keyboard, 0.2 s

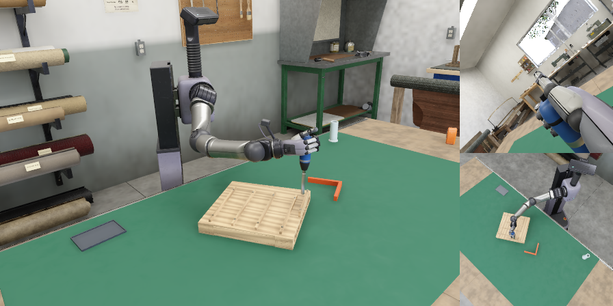R 259 383 1085, 86 -12 49, 48 -6 -87, 0, tips 57 79 66, 18 39 76, 4 36 74, -10 35 71. Base. Camera 654, -2 37 93, 100 4 0

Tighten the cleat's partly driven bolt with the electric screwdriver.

> d6 w25 q5
